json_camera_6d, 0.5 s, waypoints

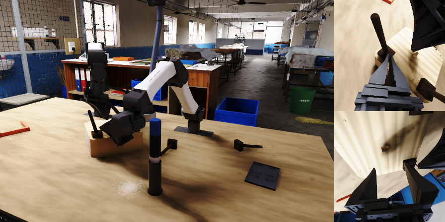R -269 24 999, -11 99 3, 52 9 -85, 74. L -252 63 903, -71 36 60, 51 -31 80, 6. Camera 1220, 2 -95 -30
{"right": {"position": [-0.269, 0.024, 0.999], "rotation": [0.849, 0.076, 0.524, 0.517, 0.087, -0.851], "gripper": 0.074}, "left": {"position": [-0.252, 0.063, 0.903], "rotation": [-0.476, -0.878, -0.038, 0.514, -0.314, 0.798], "gripper": 0.006}}

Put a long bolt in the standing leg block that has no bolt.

{"right": {"position": [-0.270, 0.024, 0.999], "rotation": [0.849, 0.076, 0.523, 0.517, 0.086, -0.852], "gripper": 0.074}, "left": {"position": [-0.252, 0.067, 0.905], "rotation": [-0.478, -0.877, -0.041, 0.513, -0.317, 0.798], "gripper": 0.000}}
